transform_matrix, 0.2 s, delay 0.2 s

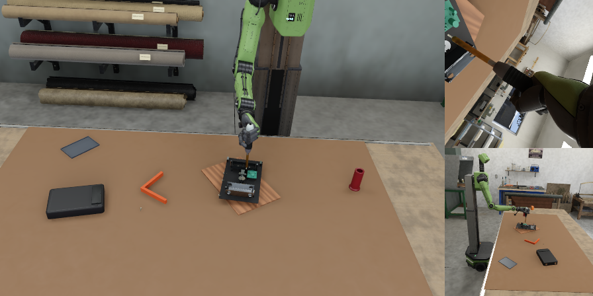R 686 -288 1005, 76 -65 -9, 65 76 -3, 0, tips 35 64 103, 20 38 68, 5 37 67, -10 34 61. Base. Camera 1977 -478 1953, -80 8 -60, 6 100 4
matrix: -0.083 0.647 0.758 0.686 0.038 0.762 -0.647 -0.288 -0.996 -0.025 -0.088 1.005; gripper: 0.000; thumb: 0.035 0.064 0.103; index: 0.020 0.038 0.068; middle: 0.005 0.037 0.067; ring: -0.010 0.034 0.061
base: 0.000 0.000 0.000

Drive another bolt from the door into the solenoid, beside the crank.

matrix: -0.086 0.647 0.757 0.685 0.030 0.761 -0.648 -0.287 -0.996 -0.033 -0.084 0.995; thumb: 0.034 0.065 0.102; index: 0.021 0.045 0.059; middle: 0.005 0.046 0.059; ring: -0.011 0.044 0.054
